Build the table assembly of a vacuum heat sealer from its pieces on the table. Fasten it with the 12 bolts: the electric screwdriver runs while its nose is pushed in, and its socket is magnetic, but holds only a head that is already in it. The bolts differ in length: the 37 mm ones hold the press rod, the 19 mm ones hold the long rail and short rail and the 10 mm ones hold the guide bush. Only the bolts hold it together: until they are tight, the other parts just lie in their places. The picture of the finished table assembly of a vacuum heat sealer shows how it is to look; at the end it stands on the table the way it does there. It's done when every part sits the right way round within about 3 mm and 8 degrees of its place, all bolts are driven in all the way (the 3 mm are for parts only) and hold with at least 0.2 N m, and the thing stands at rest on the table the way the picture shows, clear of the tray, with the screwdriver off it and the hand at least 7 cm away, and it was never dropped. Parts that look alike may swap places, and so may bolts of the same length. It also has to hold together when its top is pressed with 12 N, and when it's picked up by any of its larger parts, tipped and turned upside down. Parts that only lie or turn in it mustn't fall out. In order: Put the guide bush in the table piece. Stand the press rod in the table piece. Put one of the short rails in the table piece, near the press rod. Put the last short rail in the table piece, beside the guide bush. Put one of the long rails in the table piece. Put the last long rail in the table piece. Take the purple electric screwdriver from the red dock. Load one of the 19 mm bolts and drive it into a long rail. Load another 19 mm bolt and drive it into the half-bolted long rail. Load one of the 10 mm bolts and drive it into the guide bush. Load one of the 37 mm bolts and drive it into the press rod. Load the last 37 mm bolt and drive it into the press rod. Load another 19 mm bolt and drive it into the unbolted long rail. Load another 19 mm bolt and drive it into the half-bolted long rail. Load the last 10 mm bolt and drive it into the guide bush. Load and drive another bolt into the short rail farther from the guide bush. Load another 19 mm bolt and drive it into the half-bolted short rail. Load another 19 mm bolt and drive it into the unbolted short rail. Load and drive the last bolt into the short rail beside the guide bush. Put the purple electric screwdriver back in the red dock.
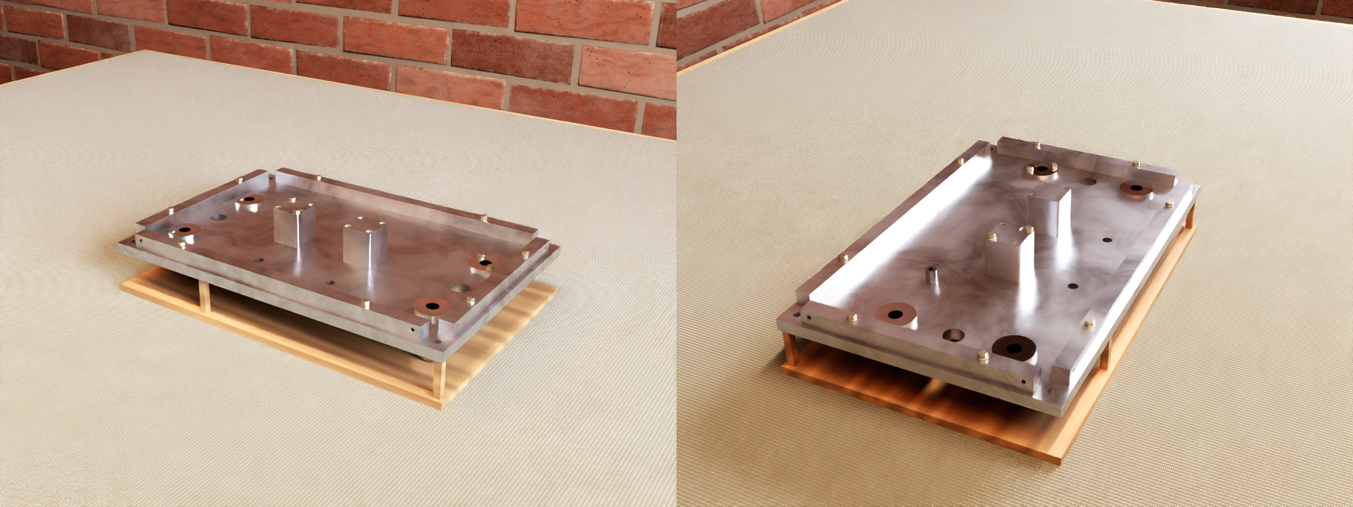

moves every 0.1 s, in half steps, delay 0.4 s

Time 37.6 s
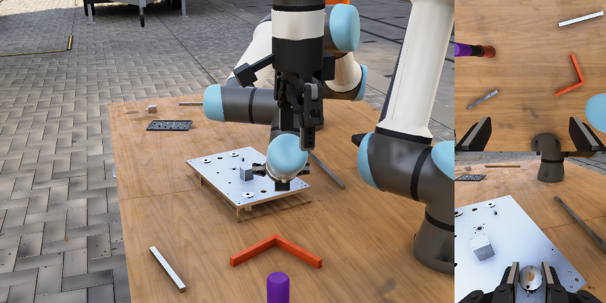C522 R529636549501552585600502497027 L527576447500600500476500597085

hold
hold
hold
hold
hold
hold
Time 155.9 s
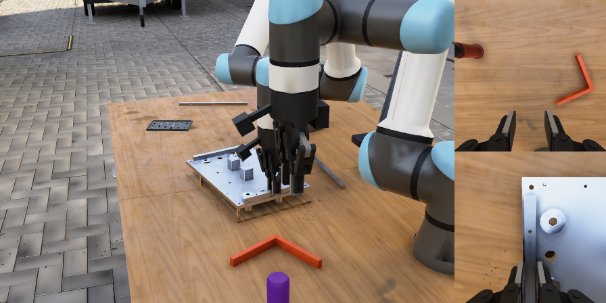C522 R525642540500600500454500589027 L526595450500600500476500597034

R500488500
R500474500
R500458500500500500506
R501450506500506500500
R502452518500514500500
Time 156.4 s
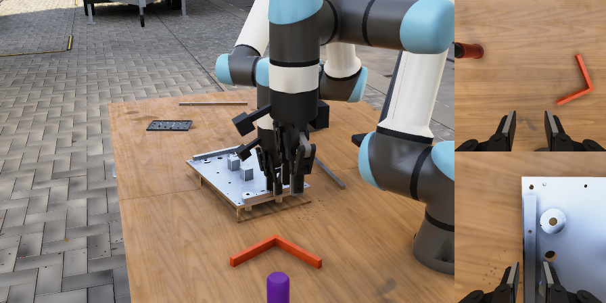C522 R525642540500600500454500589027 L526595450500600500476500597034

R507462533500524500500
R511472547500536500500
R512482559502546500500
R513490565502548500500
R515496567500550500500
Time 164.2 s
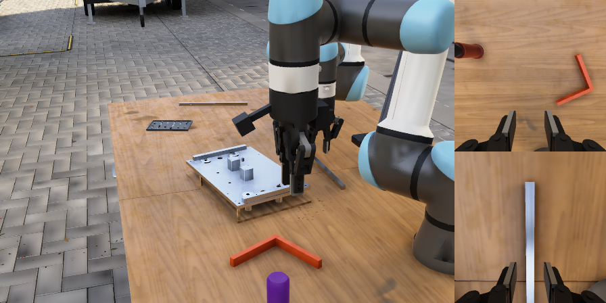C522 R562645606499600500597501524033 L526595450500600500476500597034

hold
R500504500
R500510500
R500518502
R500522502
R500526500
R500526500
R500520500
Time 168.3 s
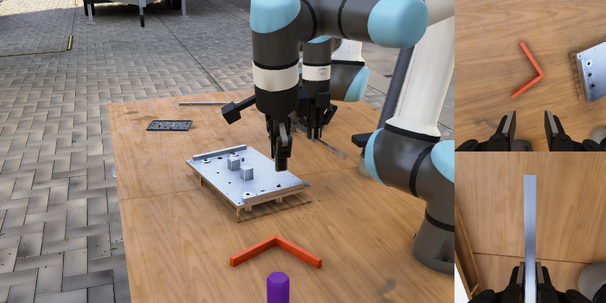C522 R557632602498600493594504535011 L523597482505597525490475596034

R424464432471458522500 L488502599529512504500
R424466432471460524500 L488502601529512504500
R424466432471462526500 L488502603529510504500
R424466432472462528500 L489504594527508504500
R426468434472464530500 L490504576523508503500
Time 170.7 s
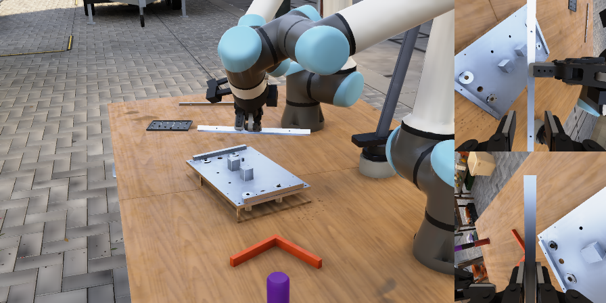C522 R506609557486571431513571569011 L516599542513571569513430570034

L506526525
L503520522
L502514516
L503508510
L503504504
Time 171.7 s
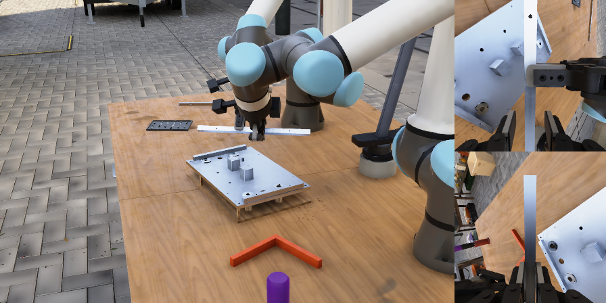C522 R506609557486571431513571569011 L519608551514571569513430570034

hold
hold
hold
hold
hold
hold
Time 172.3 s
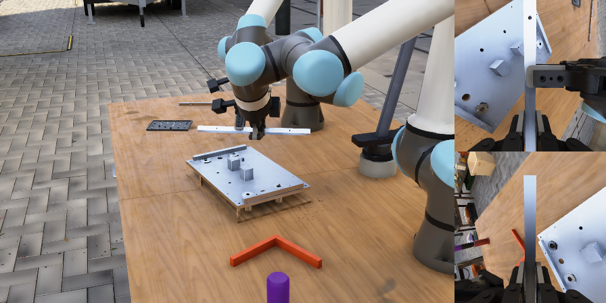C522 R506609557486571431513571569011 L518608551513571569513430570011

hold
hold
hold
hold
hold
hold
R500500500500500500523
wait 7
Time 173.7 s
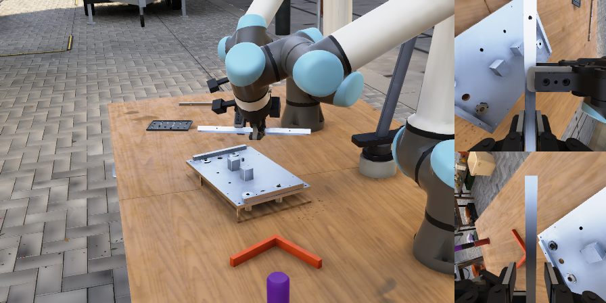C522 R506609557486571431513571569034 L519608551514571569513430570011

hold
R501494504 L500498498
R502486512 L499498496
R506472527 L499494494
R508456543500502498500 L499492492
R503452554501508492500 L493494493497504505500
R498458561504514485500 L487500496493508509500
R492472558507524477500 L480510503486516516500
R485484555510532468500 L473520508479522523500
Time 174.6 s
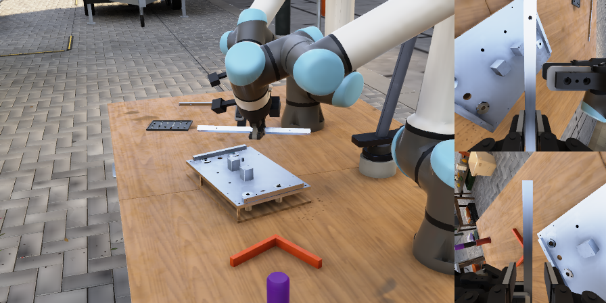C522 R507604561486570430513571569034 L518608550513571569513430570011

R479496553511538464500 L465528513474528528500
R479500551511540466500 L464534515470532528500
R479502551509542466500 L464534517469534526500
R479502551509542466500 L464534517471534524500
R479500551512544468500 L462534515471534522500
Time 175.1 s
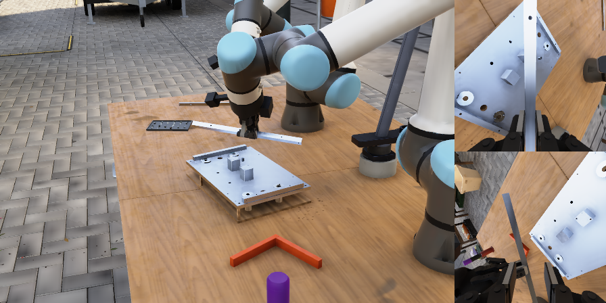C522 R506596575487575435537565567034 L514609550513579560529439574011

R479500551512544468500 L462534517469536523500
R479500551512546470500 L462536517467540521500
R479502549512546472500 L464536517466540517500
R478500547513544474500 L468536515471534512500
R480500547511542476500 L473538512477528509500
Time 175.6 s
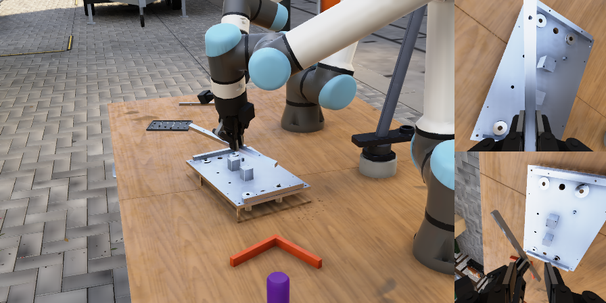C522 R500597589489584446577541548034 L504619554508594533563470571011

R480500547511544478500 L481540509483520506500
R480500547511546478500 L491538505491510505500
R479500551513550478500 L496532503496504503500
R479502551513550480500 L498522500
R479500551514550482500 L500512500
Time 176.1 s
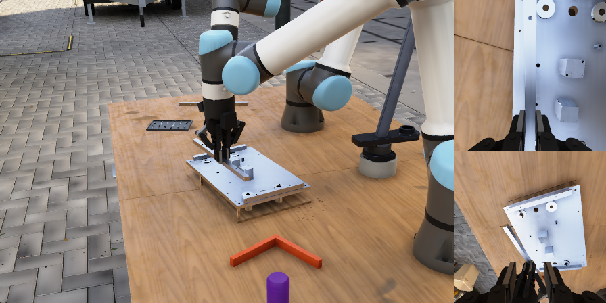C522 R494597604492591460599513508034 L494630559501600503587497548011

R479500551514550482500
R479502549514550484500
R479502549514550486500
R477502552514552486500
R477500552514552488500
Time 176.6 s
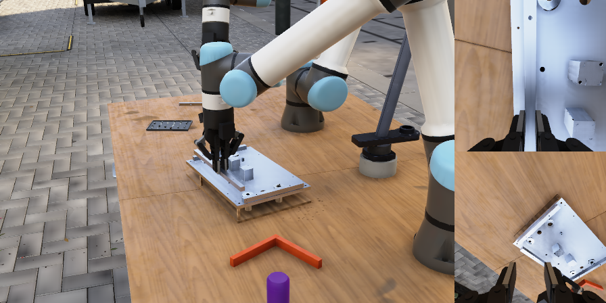C522 R489597618494596473592495462034 L493636559500600500589500546011

R479500549515550490500
R479500551515552492500
R480500547515548494500
R482500543514544496500
R485502534512534496500
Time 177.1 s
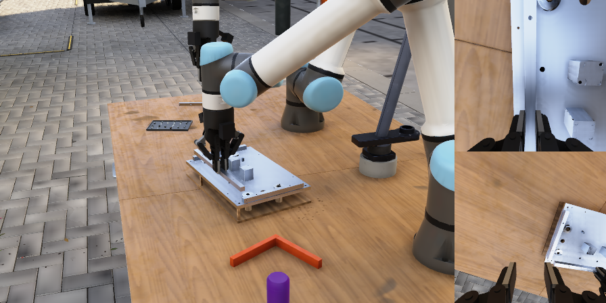C522 R483597632497599487563492423034 L493636559500600500589500546011

R491502521508522497500
R495500511504512499500
R497498505
R498500502502500500500
hold
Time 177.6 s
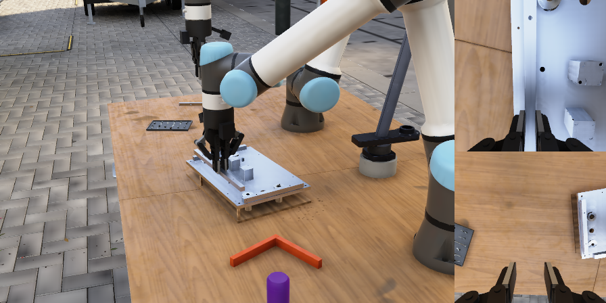C522 R478597644500600499528499404034 L493636559500600500589500546011

hold
hold
hold
hold
hold
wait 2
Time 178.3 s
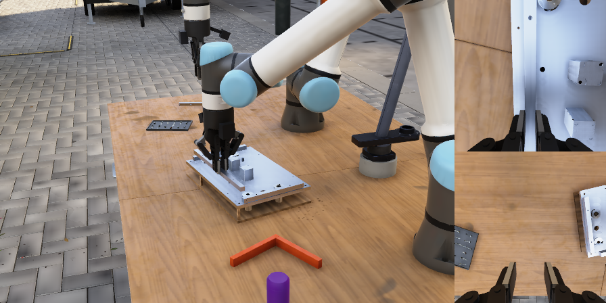C522 R478597645500600500524500403034 L493636559500600500589500546011

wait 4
L498500498
L495502497
L493504495
L491506495
L491506495
L492506497500502500500
L492506497
L494508497
L495508497
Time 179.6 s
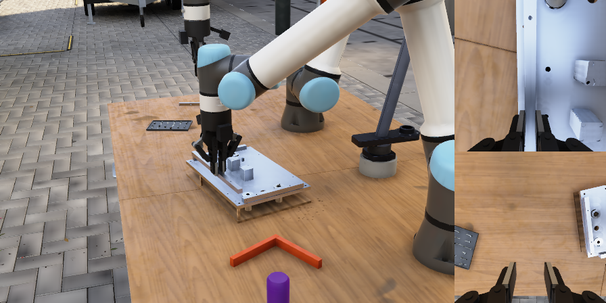C522 R478597645500600500524500403034 L492637558500600500589500546011

L498508498
L498510500
L500510500
L500508500
L500504500
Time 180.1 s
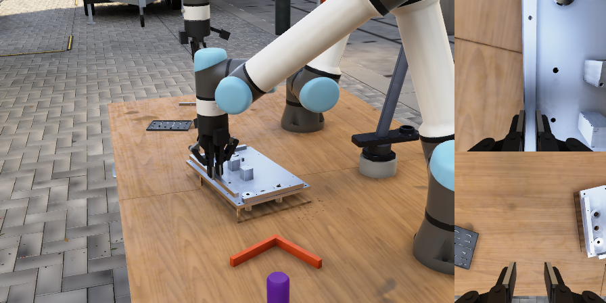C522 R478597645500600500524500403034 L490639557500600500589500545011

L500504500
L500502500
L500504500
L500504500500500500500
L500504498
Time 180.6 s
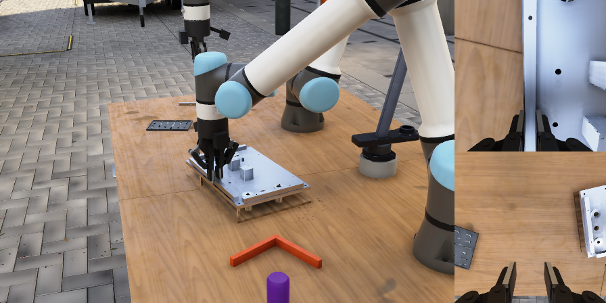C522 R478597645500600500524500403034 L490642557500600500589500545011

L500506498
L500500500
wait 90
R500500502500500500503
R501504510500502500503 L500502498
R503512522500502500497 L500504498
R507520537500504500500
R512528555500506500500 L500506498498500500515
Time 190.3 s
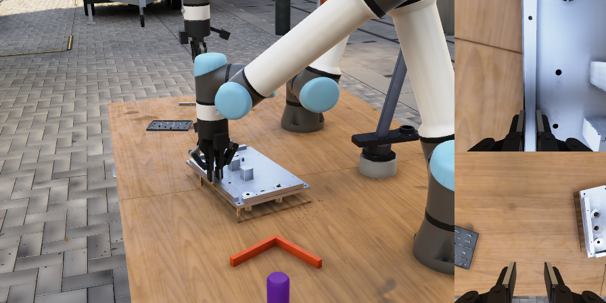C522 R478597645500600500524500403034 L490642557500600500589500545011

R514538573500508500500
R516546585500508500500
R516544587502508500500
R516542585502510500500
R516542587502510502500
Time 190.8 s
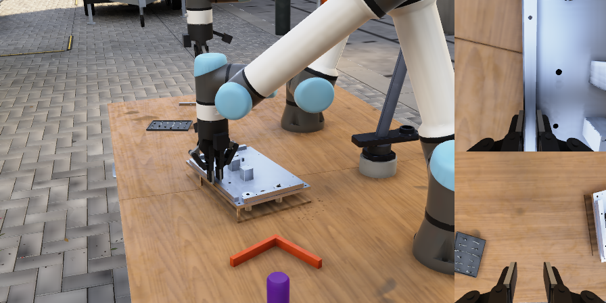C522 R480602655500600500521500402032 L490642557500600500589500545024

R516544589502508502500 L500498502
R514544589502508500500 L500492502
R517546595502510500500 L500484500
R517544591502510500500 L500470500
R516542589502510500500 L500458500
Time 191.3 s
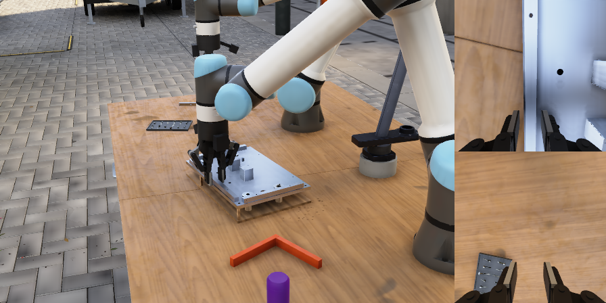C522 R484615679499600499512500401032 L490643557500600499589500545026

R516542585504508499500 L500454500
R516544585504508499500 L500456500
R514542585502510500500 L500468500
R514542585502510500500 L500480500
R514542585502508500500
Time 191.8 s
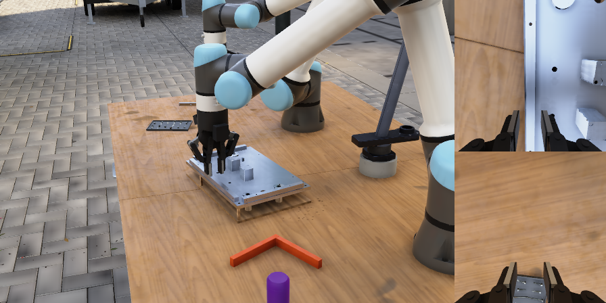C522 R489627703500600499504499400032 L490635557500600499589501545026

R516542583502508500500
R515540579504508501500
R512534569504508501500
R509524549
R504514528502502500500
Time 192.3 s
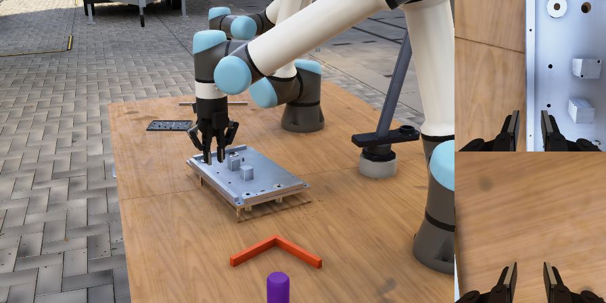C522 R493638726500600499495499400032 L490629557500600499589501545026

R502506514
L502500500
hold
hold
hold
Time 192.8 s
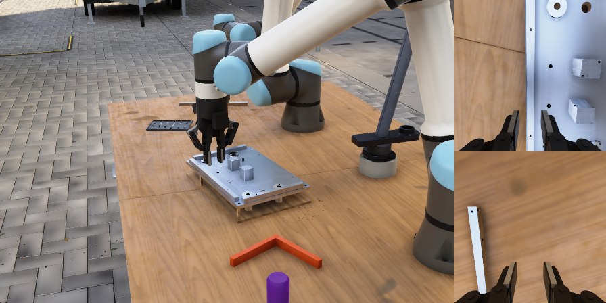C522 R495645739500600500491500400032 L490629557500600499589500545026

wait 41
R497500506
R494500515
R490500532
R485498553
R481500563
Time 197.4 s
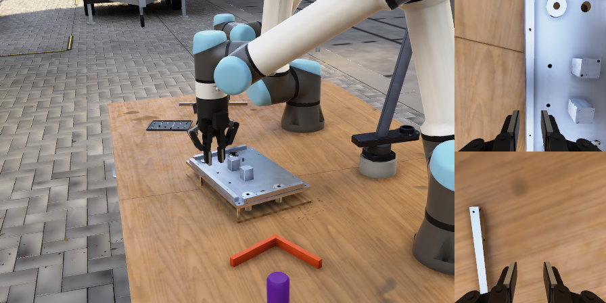C522 R495645740500600501491501400032 L490629557500600499589500545026

R481502565
R485502553
R489500534
R494498515502498500500
R499500504
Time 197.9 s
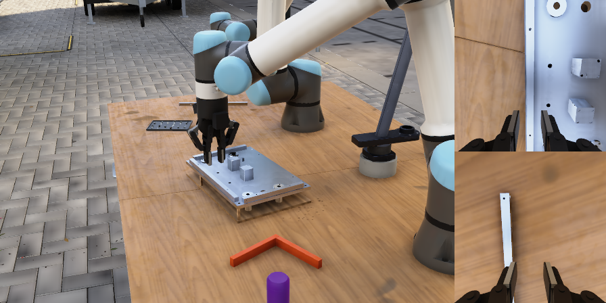C522 R492645752500600500491500400032 L490629557500600499589500545026

hold
R500500500
hold
hold
hold
hold
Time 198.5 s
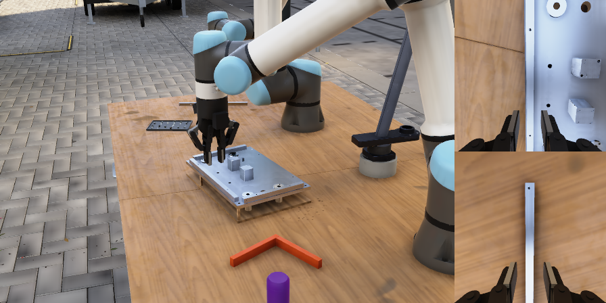C522 R490645758500600501492501400032 L490629557500600499589500545026

R500502500
R500506500
R500514500
R500522500
R500526500
R500528500
R500524500
R500518500
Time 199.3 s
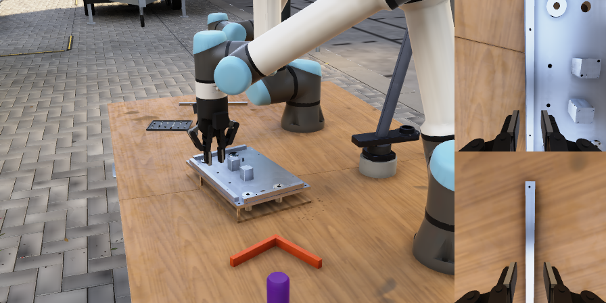C522 R490647758500600501492501400032 L490629557500600499589500545026

R500510500
hold
R500500500
R500500500500500500468
hold
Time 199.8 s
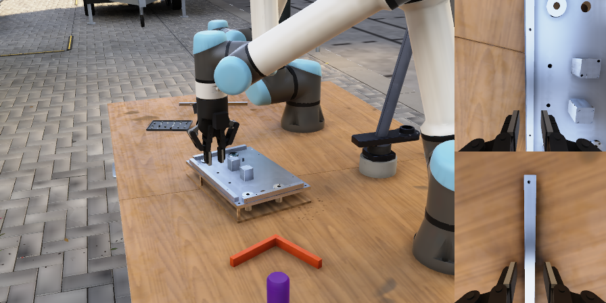C522 R490654758500600501492501400032 L490629557500600499589500545026

hold
hold
hold
hold
hold
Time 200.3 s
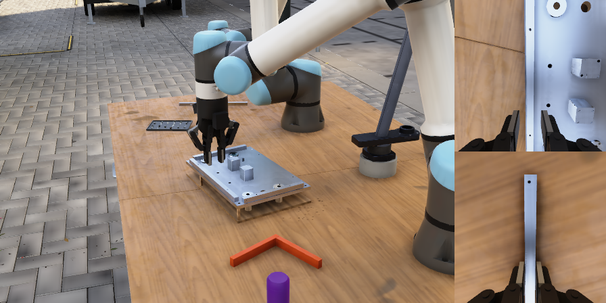C522 R490654758500600501492501400011 L490629557500600499589500545026

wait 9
L500500500502500500508
R500494500 L502496502504496499500
R500482500 L505490505508490499500
R500466502 L510480511514484496500
R500452500 L516472516519476493500
R499438496498498500500 L521462521527468490500
R497432490498496500500 L526458527531464488500
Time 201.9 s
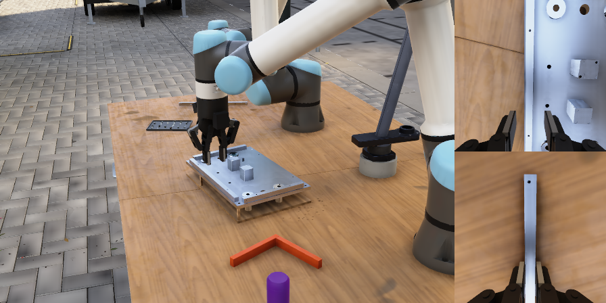C522 R490653758500600501492501400011 L490629558500600501588499547034

R495438477496488501500 L526454529532462485500
R490452459494478501500 L526454527532464481500
R487468433490466503500 L526456527531464477500
R484478411489456506500 L528454528533462475500
R484484401487450506500 L528452528533464475500
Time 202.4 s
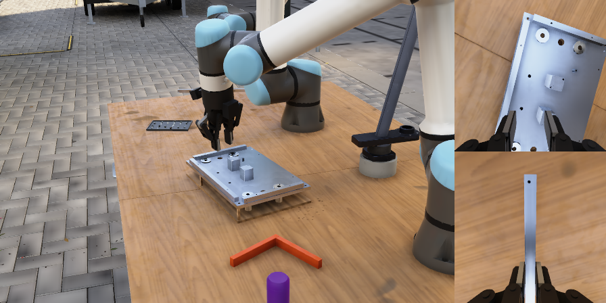C522 R490640757500600500493500400011 L495621562504598521574483565034

R485486395487448508500 L528450526534466471500
R487486395487448508500 L524456525530470472500
R488486399487450510500 L521462521525476474500
R488486403485452510500 L514474514518482481500
R490484400486450512500 L509482509512488488500
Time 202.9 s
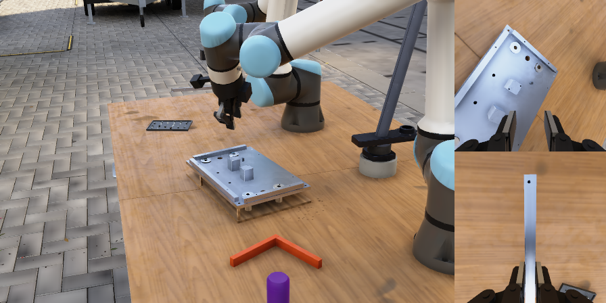C522 R486631738498600492527493404011 L503608570510586550542451576034

R494482398486448514500 L505490505509494493500
R496484402488450516500
R496484402488452516500 L500500500
R498484401486452518500
R500484397487450520500 L500500500
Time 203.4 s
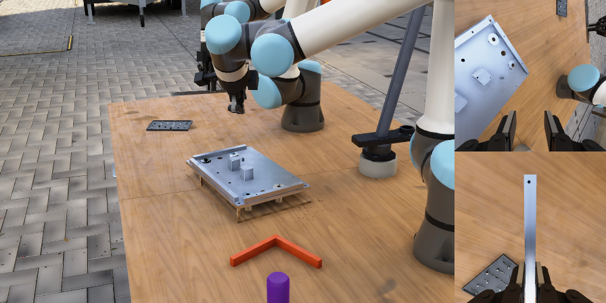C522 R483627708496598479572489432011 L508599575513571569514430570034

R502484397487450520500
R504484398489452520500
R505486402489454522500
R507486404489454524500
R508486400487452526500
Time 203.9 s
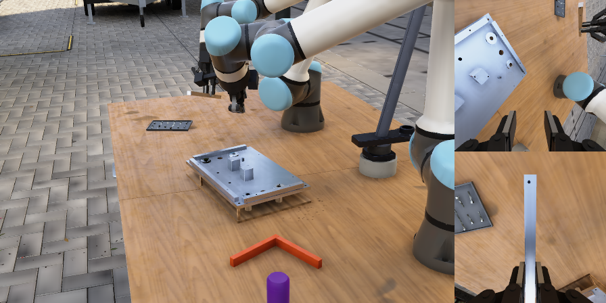C522 R482623681493594467596498473011 L508599575513571570514429569034

R511484402487454526500
R511484406489456526500
R513486407490458528500
R515486403490456530500
R516484399488456532500
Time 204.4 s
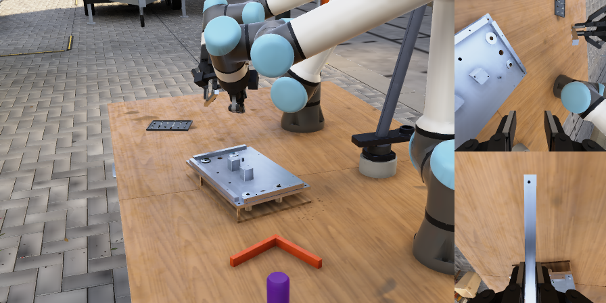C522 R484619657491590457598516512011 L508599575513571570514429569034

R518484399488456532500
R519484402491458534500
R520484408490460532500
R523486406491460534500
R525486406489462536500
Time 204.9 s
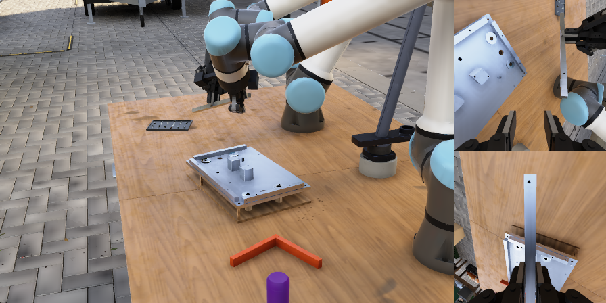C522 R488615630489584446578541548011 L508599575513571570514429569034

R524486412491464534500
R522486424492470529500
R517490445493478521500
R511494464494486513500
R505496481495492507500
